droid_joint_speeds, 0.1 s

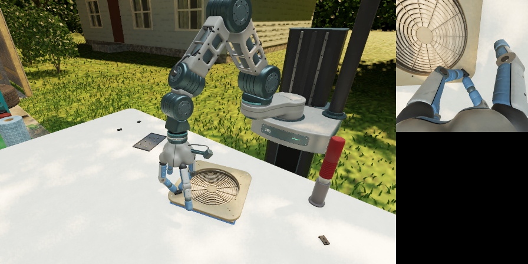R joints 23 -10 31 117 -5 26 16, 580 -121 56, 11 6 -99, 89 -45 7, 5, tips 0 -9 157, 98 0 156, 0 14 157, -98 0 156. Torso joints 583. Base. Camera 928 265 523, -67 -58 -47, -65 76 0

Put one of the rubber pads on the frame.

[-0.03, -0.01, 0.02, 0.05, 0.07, -0.11, 0.04, 1.00, 0.000, 0.000, 0.000, 0.000, 0.000, 0.000, 0.000, 0.000, 0.000, 0.000, 0.000, 0.000, 0.000, 0.000, 0.000, 0.00]
